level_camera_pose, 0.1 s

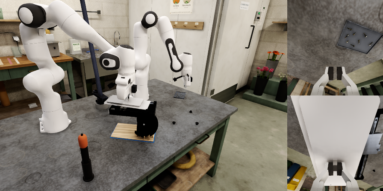R -86 402 863, -1 100 1, 23 -1 97, 7. L 371 521 1386, 6 100 0, 1 0 100, 7. Camera 649, 1 41 91, 100 -2 0
R479601466499600501523499597007 L593630596506600500501500600007

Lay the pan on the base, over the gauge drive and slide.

R486602468499600500517500599000 L594638608507600502490499600008
